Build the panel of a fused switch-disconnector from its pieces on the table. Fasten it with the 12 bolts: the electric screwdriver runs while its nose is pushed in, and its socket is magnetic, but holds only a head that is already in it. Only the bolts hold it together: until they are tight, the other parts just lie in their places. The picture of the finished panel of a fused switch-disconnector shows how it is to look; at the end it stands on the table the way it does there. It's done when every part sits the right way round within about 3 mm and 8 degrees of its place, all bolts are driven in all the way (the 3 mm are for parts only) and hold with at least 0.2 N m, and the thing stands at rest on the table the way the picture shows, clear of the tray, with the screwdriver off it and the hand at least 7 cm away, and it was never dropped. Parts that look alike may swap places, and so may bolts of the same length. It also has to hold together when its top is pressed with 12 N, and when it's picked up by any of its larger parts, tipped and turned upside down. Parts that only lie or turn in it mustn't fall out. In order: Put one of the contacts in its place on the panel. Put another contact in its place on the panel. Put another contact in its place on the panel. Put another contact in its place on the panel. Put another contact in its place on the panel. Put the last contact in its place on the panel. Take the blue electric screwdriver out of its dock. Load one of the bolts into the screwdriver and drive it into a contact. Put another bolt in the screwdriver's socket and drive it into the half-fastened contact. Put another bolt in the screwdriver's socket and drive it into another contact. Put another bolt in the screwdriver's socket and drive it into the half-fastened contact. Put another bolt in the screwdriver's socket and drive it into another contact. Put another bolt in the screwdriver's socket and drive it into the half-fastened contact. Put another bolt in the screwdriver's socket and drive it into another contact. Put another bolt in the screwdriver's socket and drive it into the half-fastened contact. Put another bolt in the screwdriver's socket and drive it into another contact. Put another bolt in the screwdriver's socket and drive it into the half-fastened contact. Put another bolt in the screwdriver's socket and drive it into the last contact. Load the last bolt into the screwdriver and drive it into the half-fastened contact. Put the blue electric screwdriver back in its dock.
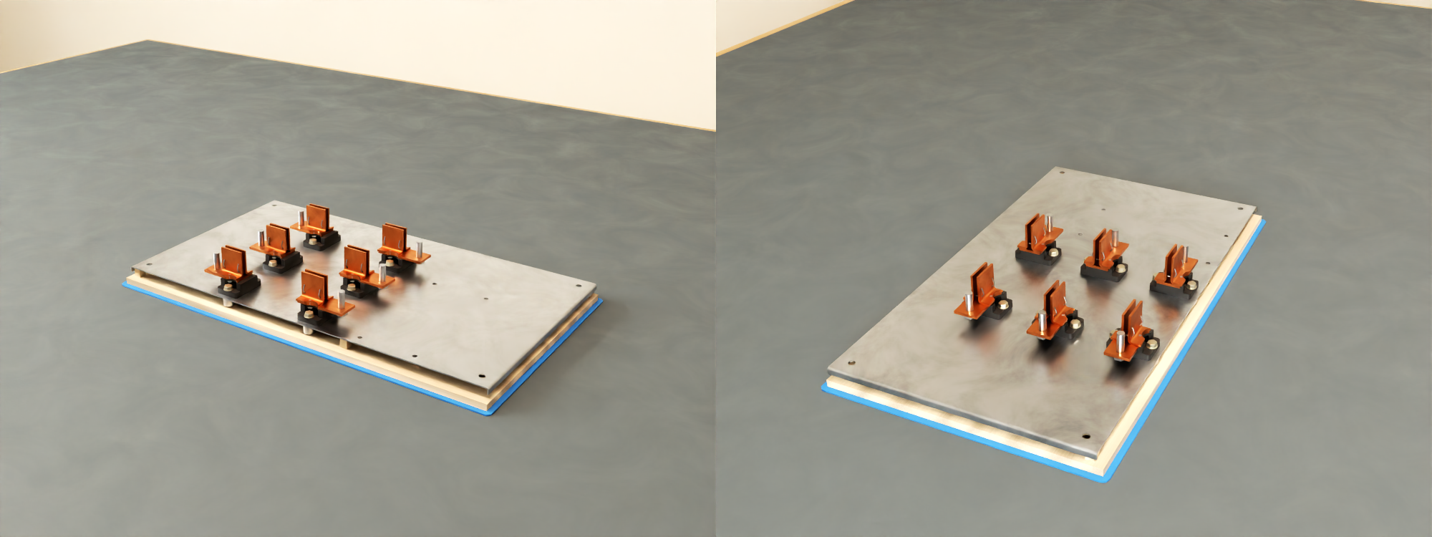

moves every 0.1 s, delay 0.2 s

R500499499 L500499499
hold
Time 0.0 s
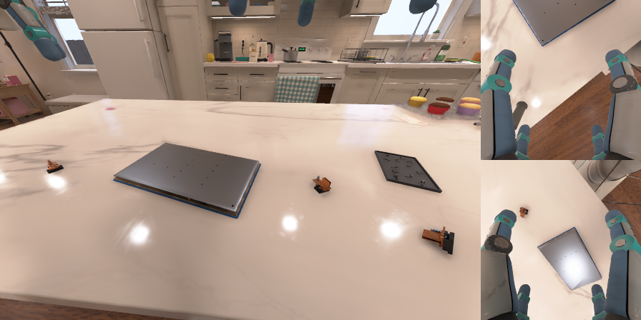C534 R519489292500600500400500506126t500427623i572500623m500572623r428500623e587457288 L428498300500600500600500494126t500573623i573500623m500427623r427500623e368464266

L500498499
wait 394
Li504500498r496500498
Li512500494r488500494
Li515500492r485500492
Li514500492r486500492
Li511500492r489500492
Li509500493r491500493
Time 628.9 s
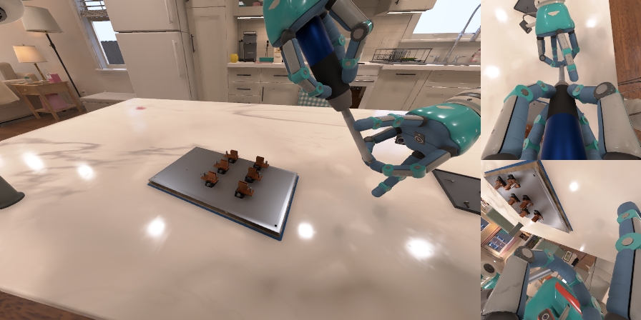C534 R552536302419557490512500401000t500496610i584500618m500504611r416500617e614528241 L531507309559579482543450425023t500520621i517500622m500483621r480500622e430479304

Li461498466m499539466r539498468
L500498498i461498466m499539466r539498468
Li461498466m499539466r539498468
L499497498i461498466m499539466r539498468
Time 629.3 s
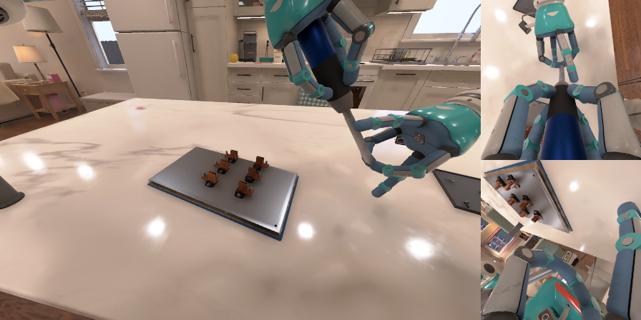C534 R552536302419557490512500401000t500496610i584500618m500504611r416500617e614528241 L531508308559579482543450425023t500520621i517500622m500483621r480500622e430479304

L499497498i461498466m499539466r539498468
L500497498i461498466m499539466r539498468
L500498498i461498466m499539466r539498468
L501498498i461498466m499539466r539498468
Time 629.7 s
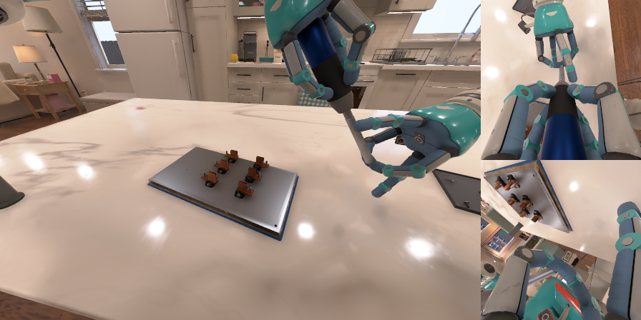C534 R552536302419557490512500401000t500496610i584500618m500504611r416500617e614528241 L531508308559579482543450425023t500520621i517500622m500483621r480500622e430479304

L500498499500499500500i461498466m499539466r539498468
L500498499498497501500i461498466m499539466r539498468
L500498499498497501500i461498466m499539466r539498468
L500498499503504499500i461498466m499539466r539498468
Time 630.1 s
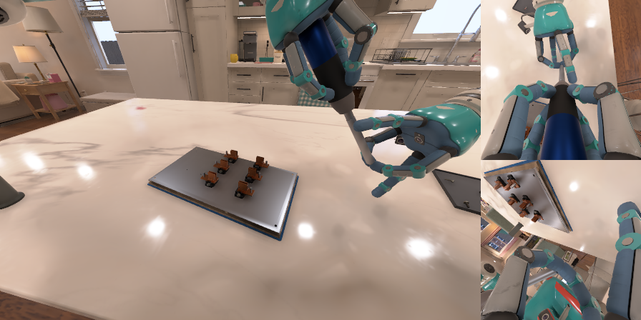C534 R552536302419557490512500401000t500496610i584500618m500504611r416500617e614528241 L531508308559579482545450426023t500520621i517500622m500483621r480500622e430479304

L501498500505507498500i461498466m499539466r539498468
L500498500499499500500i461498466m498539466r539498468
L500499500493490502500i461498466m498539466r539498468
L499499500490486503500i461498466m498539466r539498468
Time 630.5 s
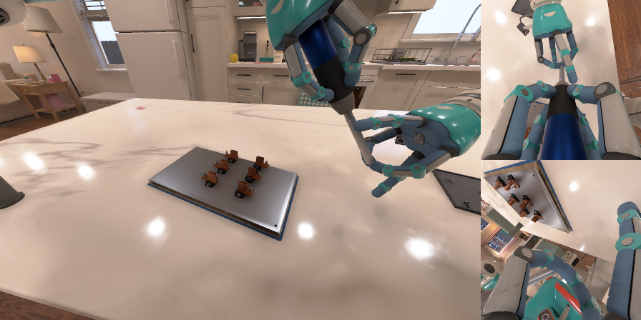C534 R552536302419557490512500401000t500496610i584500618m500504611r416500617e614528241 L532508308559579482543451424023t500520621i517500622m500483621r480500622e431479304

L499499499489485503500i461498466m498539466r539498468
L500498499489485503500i461498466m498539466r539498468
L500498499491487503500i461498466m498539466r539498468
L500498499495493502500i461498466m498539466r539498468
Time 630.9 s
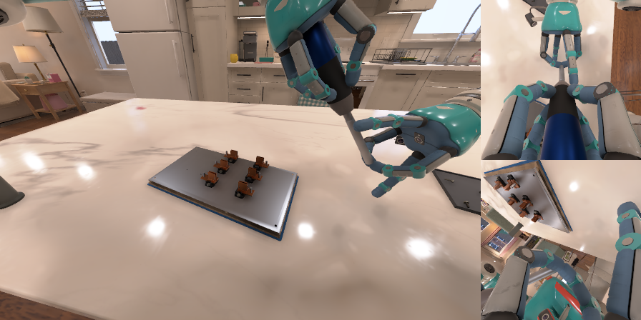C534 R552536302419558490512500401000t500496611i584500618m500504611r416500617e614528241 L532509308559579482559443444023t500520621i517500622m500483621r480500622e430479304

Li461498466m498539466r539498468
Li461498466m498539466r539498468
L500498499500500500500i461498466m498539466r539498468
Li461498467m498539466r539498469
Li461498467m498539466r539498469
L500498499499498500500i461498467m498539466r539498469
L500498499495492501500i461498467m498539466r539498469
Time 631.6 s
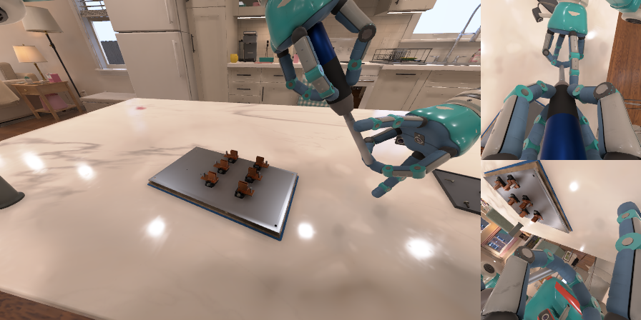C534 R552536302419558490512500401000t500496611i584500618m500504611r416500617e614528241 L532509308559579483564441450023t500520621i517500622m500483621r480500622e430479304

L500498499491487503500i461498467m498539466r539498469
L500498499489486503500i461498467m498539466r540498469
L500498498489485503500i461498467m498539466r539498469
L499498498490485503500i461498466m498539466r539498468
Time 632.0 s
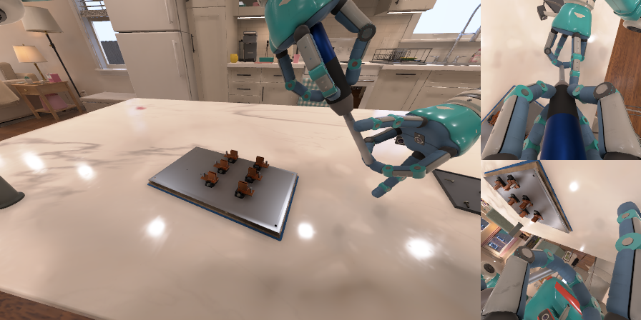C534 R552536302419557490512500401000t500496611i584500618m500504611r416500617e614528241 L532509308559579483571439465023t500520621i517500622m500483621r480500622e430479304

Rt500503498 L500497498491487503500i461498466m498539466r539498468
L500498499495493502500i461498466m498539466r540498468
Li461498466m498539466r540498468
L500498499500500500500i461498466m498539466r540498468
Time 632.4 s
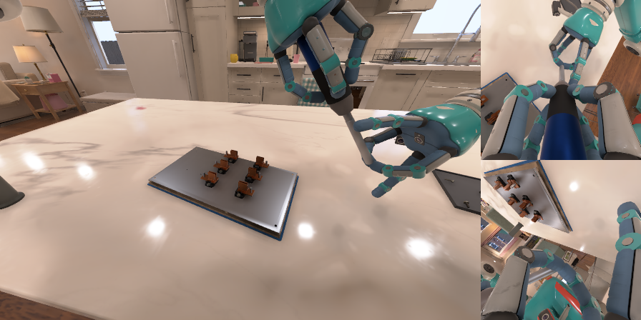C534 R552536302419557490512500401000t500496611i584500618m500504611r416500617e614528241 L531509308559579483578439489023t500520621i517500622m500483621r480500622e430478304

Li461498466m498539466r540498468
Li461498466m498539466r540498468
Li461498466m498539466r540498468
Li461498467m498539466r540498468
Li461498467m498539466r540498468
Li461498467m498539466r540498468
Li461498466m498539466r540498468
Li461498466m498539466r540498468
Li461498467m498539466r540498468
Li461498467m498539466r540498468
Li461498467m498539466r540498468
Li461498467m498539466r540498468
Li461498467m498539466r540498468
Rm500496498 Li461498467m498539466r540498468
Rt500501499m500499499 Li461498467m498539466r540498468
Rt500499500m500501500 Li461498467m498539466r540498468
Rt500497500m500503500 Li461498467m498539466r540498468
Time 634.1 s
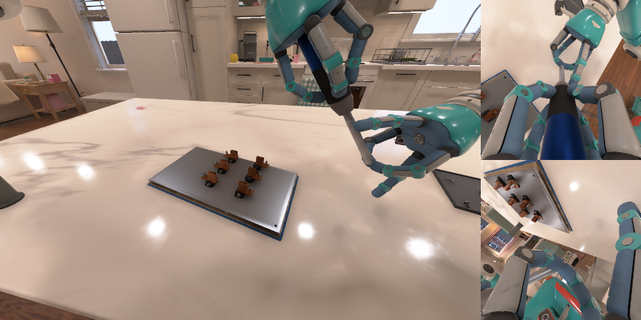C534 R552536302419557490512500401000t500496611i584500618m500504611r416500617e614528241 L531509308559579483578439489023t500520621i517500622m500483621r480500622e430478304

Rt500496500m500504500 Li461498467m498539466r540498468
Rt500495500m500505500 Li461498467m498539466r540498468
Rt500492500i507500496m500507500r494500496 Li461498467m498539466r540498468
Rt500492500i509500493r491500494 Li461498467m498539466r540498468
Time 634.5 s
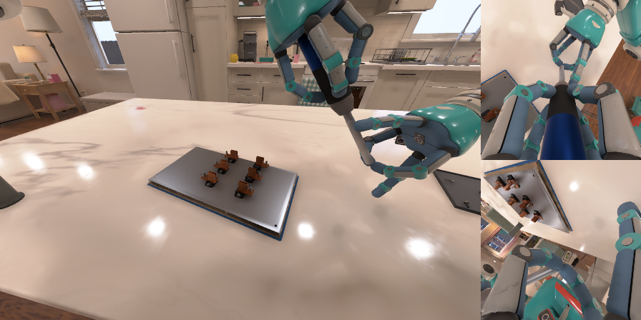C534 R552536302419557490512500401002t500492611i584500618m500508611r416500617e614528241 L531509308559579483578439489023t500520621i517500622m500483621r480500622e430478304

Ri509500493r491500493 Li461498467m498539466r540498468
Rt500499501i504500497r493500495 Li461498467m498539466r540498468
Rt500501501i505500495 Li461498467m498539466r540498468
Rt500502500r497500498 Li461498467m498539466r540498468
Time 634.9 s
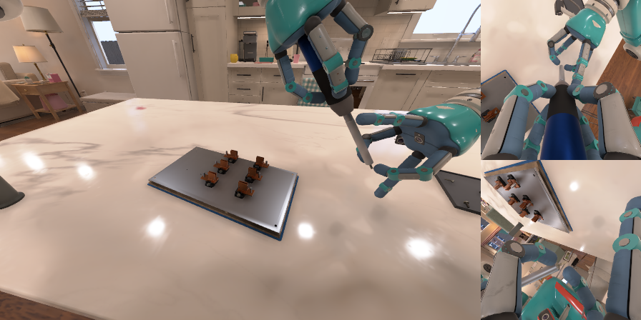C534 R551536302419557490512500401015t500484611i591500613m500513611r407500611e614528241 L532509308559579483578439489023t500520621i517500622m500483621r480500622e430478304

Ri503500497 Li461498467m498539466r540498468
R504496499i502500498 L499496499i461498467m498539466r540498468
R508492498i504500496 L498495500i461498467m498539466r540498468
R514489498t500503498i504500497m500496498 L496492501i461498467m498539466r540498468
R520488498t500505497i501500499m500493496r503500502 L494489503i461498467m498539466r540498468
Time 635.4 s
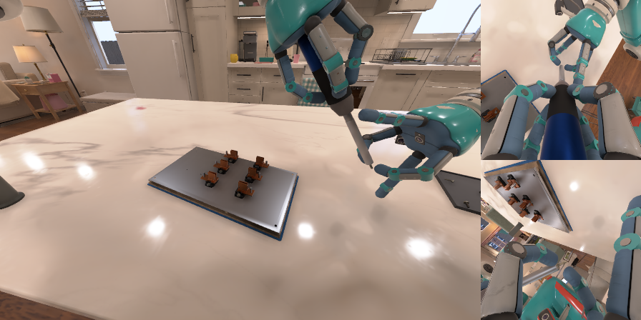C534 R553535302419557490512500401013t500486611i591500613m500513611r405500609e615528241 L531508308559579483578439489023t500520621i517500622m500483621r480500622e430478304

R528490501t500505497i497500502m500492495r506500505 L490486509i461498467m498539466r540498468
R534494504499501500500t500499502i503500497m500502502r498500498 L487486515502502501500i461498467m498539466r540498468
R535499507495504498500t500497503r494500495 L484490519507509505500i461498467m498539466r540498468
R533503509489508495500 L482494520513516508500i461498467m498539466r540498468
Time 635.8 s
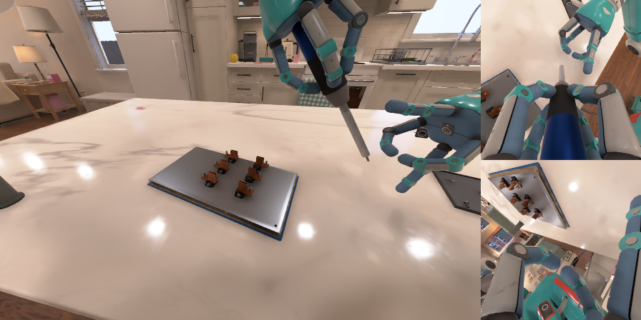C534 R563532302419557490512500401003t500491608i591500613m500507607r410500614e620524240 L528504311559579483578439489023t500520621i517500622m500483621r480500622e427475304

R527504508480515491500r497500497 L481500516518524512500i461498467m498539466r540498468
R521504506473523488500r499500499 L480506511520529515500i461498467m498539466r540498468
R517502505469528486500r499500499 L481507507519532517500i461498467m498539466r540498468
R515501505467531486500 L482507506516533517500i461498467m498539466r540498468
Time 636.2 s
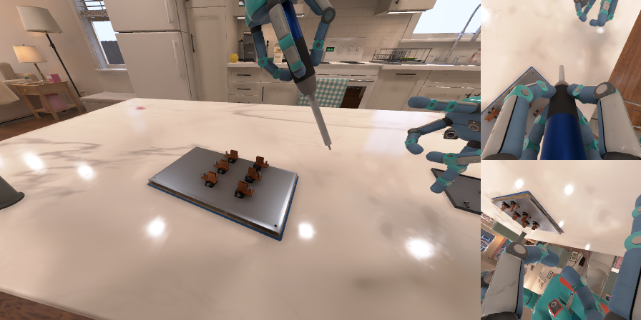C534 R577534306424564491488472405011t500488611i596500609m500512611r405500610e624518241 L519505320539591488576460449023t500520621i517500622m500483621r480500622e430469305

R514501505467533485500 L483508507514533517500i461498467m498539466r540498468
R514500504468535485500 L483510507512532517500i461498467m498539466r540498468
R514501503470536485500 L487512505508525514500i461498467m498539466r540498468
R514501503472537485500 L491513503505517510500i461498467m498539466r540498468
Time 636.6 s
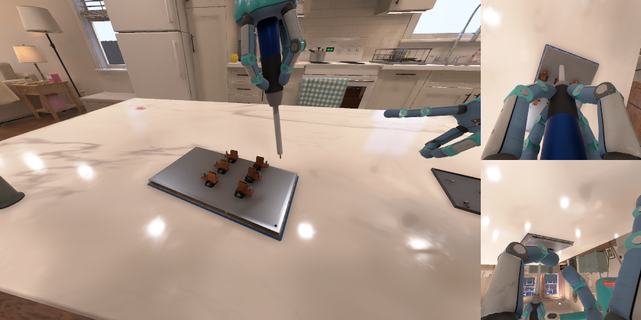C534 R583536309433574491446444437011t500488611i596500609m500512611r405500610e628513243 L511509323514599495553488416023t500520621i517500622m500483621r480500622e436463305

R513501504475537486500 L495512501502509505500i461498467m498539466r540498468
R512500504476537486500 L498511500501504502500t500472481i461498467m498539466r540498468
R513500504477538487500 L500506499i461498467m498539466r540498468
R514501504478541486500 L500502499i461498467m498539466r540498468
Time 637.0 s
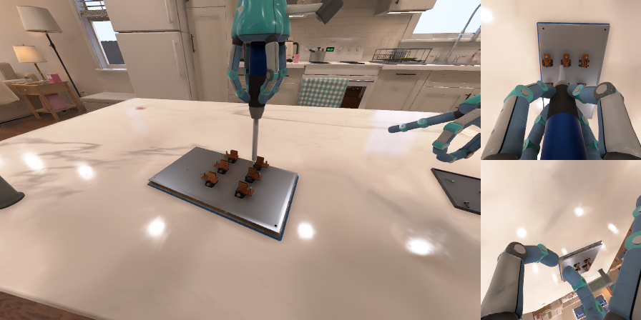C534 R590538310447585493415448508011t500488611i596500609m500512611r405500610e630508244 L507517325501600500533499406023t500520621i517500622m500483621r480500622e438464304

R514501504479543486500 L500500499i461498467m498539466r540498468
R514502503481543486500 Li461498467m498539466r540498468
R514502504483544486500 Li461498467m498539466r540498467
R514501504485545486500e504488504 L500498499i461498467m498539466r540498467
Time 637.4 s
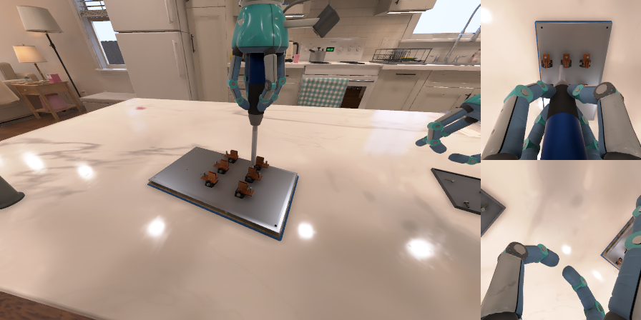C534 R596539312459591494428472564011t500488611i596500609m500512611r405500610e631504246 L507518325501600500533499406023t500520621i517500622m500483621r480500622e438465304

R514501504487546487500e505486503 Li461498467m498539466r540498467
R514501504488546487500 Li461498467m498539466r540498467
R513502504490546487500 Li461498467m498539466r540498467
R513502504492547487500 Li461498467m498539466r540498467
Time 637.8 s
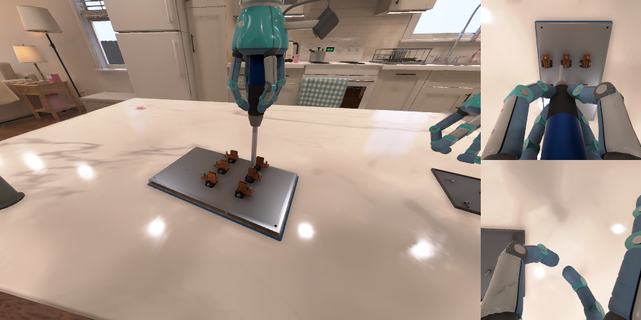C534 R603540314477597495491503600011t500488611i596500609m500512611r405500610e633500248 L508518325501600500533499406023t500520621i517500622m500483621r480500622e438465304

R513501504494547488500 Li461498467m498539466r540498467
R514501504496546488500 Li461498467m498539466r540498467
R515503504498542489500 Li461498467m498539466r540498467
R517504505499536491500 Li462498467m498539466r540498467
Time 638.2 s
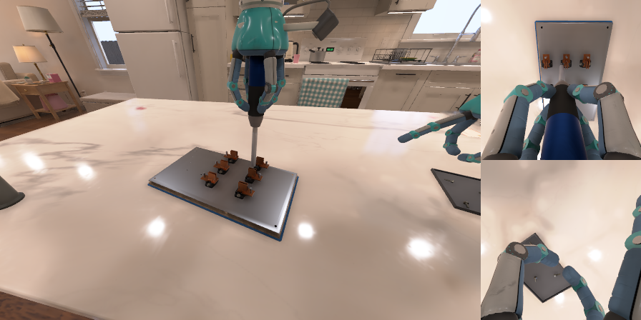C534 R608542316490599496551509586011t500488611i596500609m500512611r405500610e632500249 L508518325501600500533499406023t500520621i517500622m500483621r480500622e438465304

R524507507500527493500 Li462498467m498539466r540498467
R529510509500517495500 Li461498467m498539466r540498467
R527513509500508498500 Li461498467m498539466r540498467
R522514507 Li462498467m498539466r540498467
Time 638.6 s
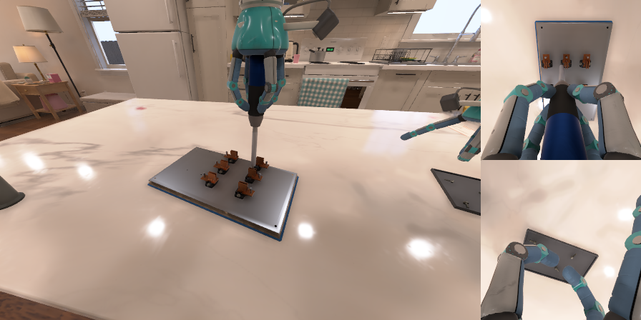C534 R619546319501600496586501551011t500488611i596500609m500512611r405500610e631501251 L508518325501600500533499406023t500520621i517500622m500483621r480500622e438465304

R513512503501500499500 Li462498467m498539466r540498467
R505508501 Li462498467m498539466r540498467
R501503499 Li462498467m498539466r540498467
Li462498467m498539466r540498467
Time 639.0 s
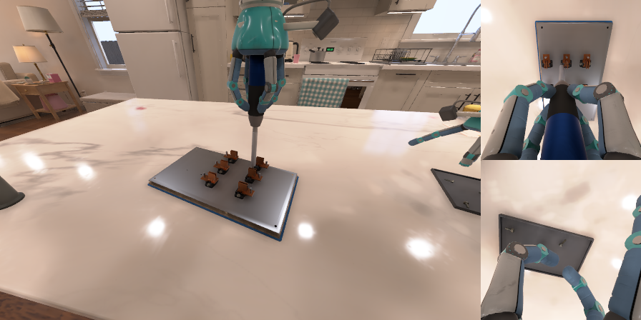C534 R625551321502600496587500549011t500488611i596500609m500512611r405500610e630502251 L508518325501600500533499406023t500520621i517500622m500483621r480500622e438465304

Li462498467m498539466r540498467
Li462498467m498539466r540498467
Li462498467m498539466r540498467
Li462498467m498539466r540498467
Li462498467m498539466r540498467
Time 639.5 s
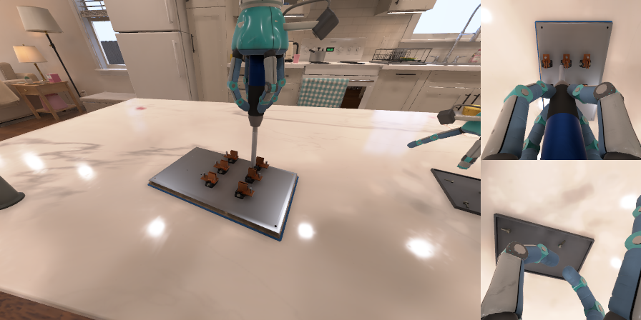C534 R626552321502600497587500549011t500488611i596500609m500512611r405500610e630502251 L508518325501600500533499406023t500520621i517500622m500483621r480500622e438465304

Li462498467m498539466r540498467
Li462498467m498539466r540498467
Li462498467m498539466r540498467
Li462498467m498539466r540498467
Li462498467m498539466r540498467
Li462498467m498539466r540498467
Li462498467m498539466r540498467
Li462498467m498539466r540498467
Li462498467m498539466r540498467
Li462498467m498539466r540498467
Li462498467m498539466r540498467
Li462498467m498539466r540498467
Li462498467m498539466r540498467
Li462498467m498539466r540498467
Li462498467m498539466r540498467
Li462498467m498539466r540498467
Li462498467m498539466r540498467
Li462498467m498539466r540498467
Li462498467m498539466r540498467
Li462498467m498539466r540498467
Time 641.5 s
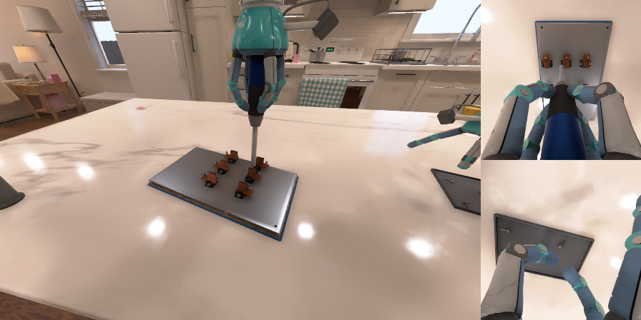C534 R626552321502600497587500549011t500488611i596500609m500512611r405500610e630502251 L508518325501600500533499406023t500520621i517500622m500483621r480500622e438465304

Li462498467m498539466r540498467
Li462498467m498539466r540498467
Li462498467m498539466r540498467
Li462498467m498539466r540498467
Li462498467m498539466r540498467
Li462498467m498539466r540498467
Li462498467m498539466r540498467
Li462498467m498539466r540498467
Li462498467m498539466r540498467
Li462498467m498539466r540498467
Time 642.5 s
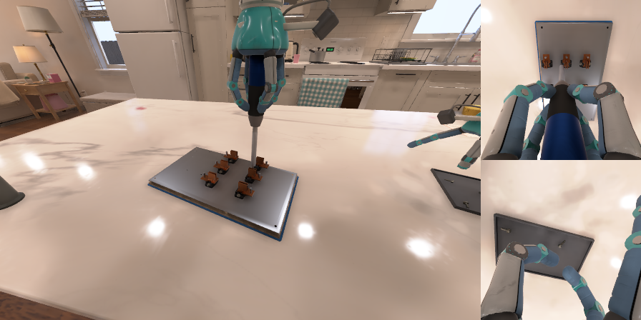C534 R626552321502600497587500549011t500488611i596500609m500512611r405500610e630502251 L508518325501600500533499406023t500520621i517500622m500483621r480500622e438465304

Li462498467m498539466r540498467
Li462498467m498539466r540498467
Li462498467m498539466r540498467
Li462498467m498539466r540498467
Li462498467m498539466r540498467
Li462498467m498539466r540498467
Li462498467m498539466r540498467
Li462498467m498539466r540498467
Li462498467m498539466r540498467
Li462498467m498539466r540498467
Li462498467m498539466r540498467
Li462498467m498539466r540498467
Li462498467m498539466r540498467
Li462498467m498539466r540498467
Li462498467m498539466r540498467
Li462498467m498539466r540498467
Li462498467m498539466r540498467
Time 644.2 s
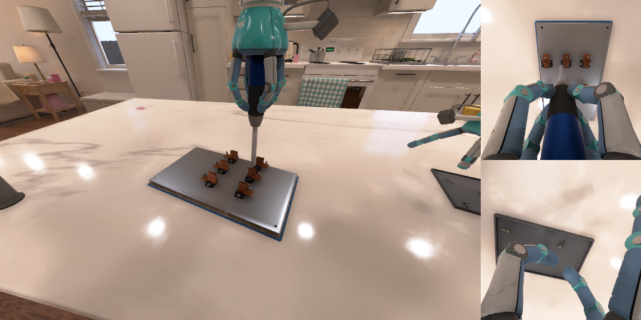C534 R626552321502600497587500549011t500488611i596500609m500512611r405500610e630502251 L508518325501600500533499406023t500520621i517500622m500483621r480500622e438465304

Li462498467m498539466r540498467
Li462498467m498539466r540498467
Li462498467m498539466r540498467
Li462498467m498539466r540498467
Li462498467m498539465r540498466
Li462498467m498539465r540498466
Li462498467m498539466r540498467
Li462498467m498539466r540498467
Li462498467m498539465r540498466
R500503500 L500500499i462498467m498539465r540498466
R499508500 L499503499i462498467m498539465r540498466
R499515500 L499504499i462498467m498539466r540498467
R499519500 L499503499i462498467m498539466r540498466
R499519500 L500503498i462498467m498539465r540498466
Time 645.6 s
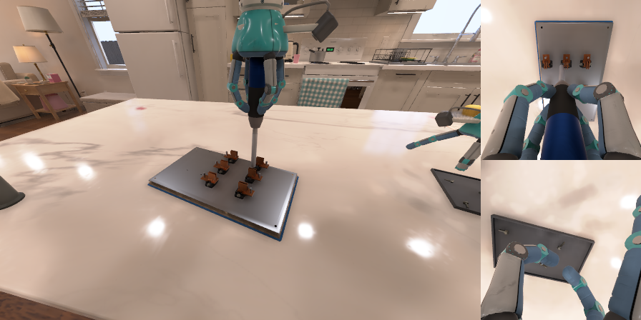C534 R625554322502600497587500549011t500488611i596500609m500512611r405500610e629503252 L507520325501600500533499406023t500520621i517500622m500483621r480500622e438466305

R500515500 L500502498i462498467m498539465r540498466
R500509499 L500501499i462498467m498539466r540498466
R499503499 L500500499i462498467m498539466r540498466
R500500499 Li462498467m498539466r540498466
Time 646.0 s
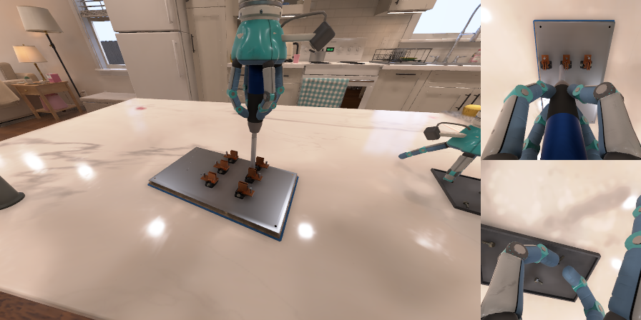C534 R625562322502600497587500549011t500488611i596500609m500512611r405500610e627506252 L507522325501600500533499406023t500520621i517500622m500483621r480500622e438467304

R500500499 L500498499i462498467m498539465r540498466
L500498499i462498467m498539465r540498466
R500499500 L500499499i462498467m498539466r540498466
L500499499i462498467m498539466r540498466
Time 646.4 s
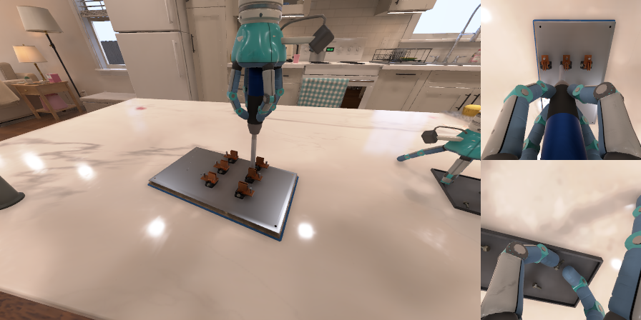C534 R625563322502600497587500549011t500488611i596500609m500512611r405500610e627506252 L507522325501600500533499406023t500520621i517500622m500483621r480500622e438468304

L500499499i462498467m498539466r540498466
L500499499i462498467m498539466r540498466
Li462498467m498539466r540498466
Li462498467m498539466r540498466
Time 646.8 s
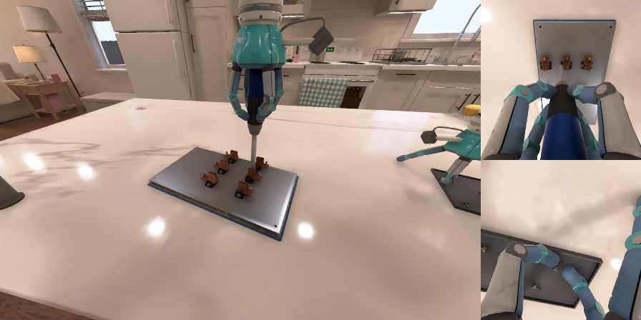C534 R625563322502600497587500549011t500488611i596500609m500512611r405500610e627506252 L507523325501600500533499406023t500520621i517500622m500483621r480500622e438468304

Li462498467m498539466r540498466
Li462498467m498539466r540498466
Li462498467m498539466r540498466
Li462498467m498539466r540498466
Li462498467m498539466r540498466
Li462498467m498539466r540498466
Li462498467m498539466r540498466
Li462498467m498539466r540498466
R500499499 Li462498467m498539466r540498466
R500501499 Li462498467m498539466r540498466
R500502499 Li462498467m498539466r540498466
R500503499 Li462498467m498539466r540498466
Rt500505500m500495500r499500499 Li462498467m498539465r540498466
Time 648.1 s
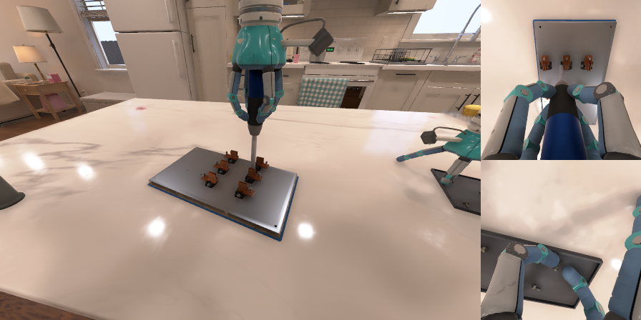C534 R625563322502600497587500549011t500488611i596500609m500512611r405500610e627506252 L507523325501600500533500406023t500520621i517500622m500483621r480500622e438468304

Rt500504501 Li462498467m498539465r540498466
Rt500504501 Li462498467m498539466r540498466
Rt500504501m500496501 Li462498467m498539466r540498466
Rt500504501m500496501 Li462498467m498539466r540498466
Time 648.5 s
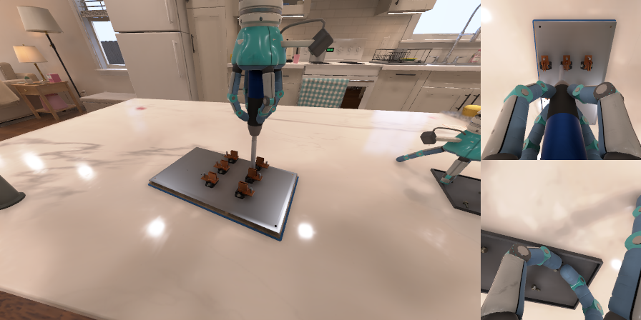C534 R625564322502600497587500549002t500492610i596500609m500508610r405500610e627506252 L507523325501600500533499406023t500520621i517500622m500483621r480500622e438468305

Rt500502501m500498501 Li462498467m498539465r540498466
Rt500500499i499500501m500498498r499500499 Li462498467m498539465r540498466
Rt500502498i497500503m500495496r501500501 Li462498467m498539466r540498466
Rt500502498i495500504r502500502 Li462498467m498539466r540498466
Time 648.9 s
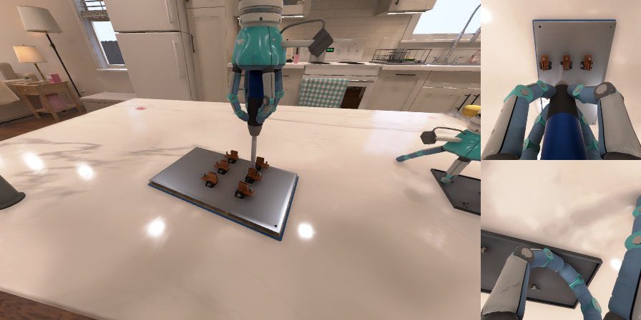C534 R626564322502600497587499549000t500495611i596500609m500506611r405500610e627506252 L507523325501600500533500406023t500520621i517500622m500483621r480500622e438468305

Ri495500504m500496498r503500502e496506499 Li462498467m498539466r540498466
Ri495500504r503500503 Li462498467m498539466r540498466
R499502498i495500504 Li462498467m498539466r540498466
Ri495500504r505500504 Li462498467m498539466r540498466
